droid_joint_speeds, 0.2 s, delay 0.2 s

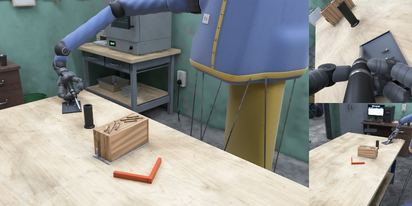R joints 80 63 -111 77 -43 65 149, 709 -432 49, -12 89 -43, 78 -18 -60, 16, tips 0 -24 159, 15 18 159, -15 11 160. Torso joints 694. Base. Camera 939 1100 593, -39 -85 -37, -91 41 0

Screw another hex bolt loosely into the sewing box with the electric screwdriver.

[-0.01, 0.00, 0.01, 0.01, 0.00, -0.01, 0.01, 0.99, 0.000, 0.000, 0.000, 0.000, 0.000, 0.000, 0.000, 0.000, 0.000, 0.000, 0.000, 0.000, 0.00]
